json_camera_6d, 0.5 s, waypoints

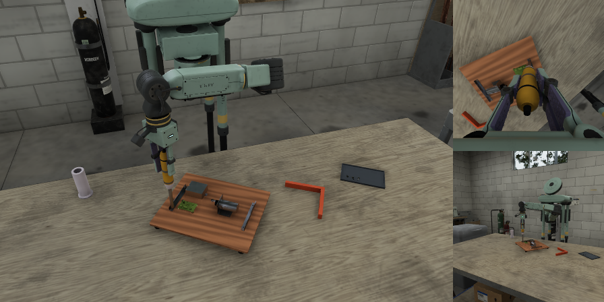R -171 44 953, 3 82 58, -74 -37 56, 29. Base. Camera 779, -1 -81 -58
{"arm": {"position": [-0.171, 0.044, 0.953], "rotation": [-0.674, 0.442, -0.592, -0.738, -0.371, 0.563], "gripper": 0.029}, "base": [0.000, 0.000, 0.000]}

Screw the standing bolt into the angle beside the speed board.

{"arm": {"position": [-0.172, 0.049, 0.956], "rotation": [-0.674, 0.442, -0.592, -0.738, -0.370, 0.564], "gripper": 0.000}, "base": [0.000, 0.000, 0.000]}
